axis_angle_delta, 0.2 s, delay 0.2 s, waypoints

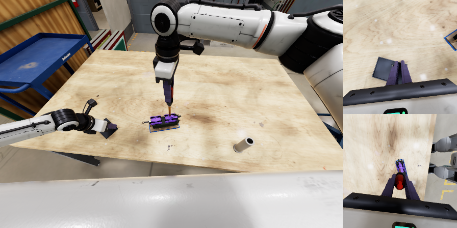R 469 -6 231, -1 -1 -100, -96 26 0, 30. L 452 312 20, 39 -12 -91, -30 -95 0, 10. Base. Head -2 56. Camera 141 -3 583, 56 -2 -83, -4 -100 0

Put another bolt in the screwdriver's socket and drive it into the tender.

right position: 0.0 0.0 0.1; rotation: 0.01 -0.02 1.00 0.9; gripper: 2.0
left position: 0.0 0.0 -0.1; rotation: 0.15 0.57 -0.81 0.6; gripper: 0.0
base: 0.0 0.0 0.0
head: 0.2 -0.2
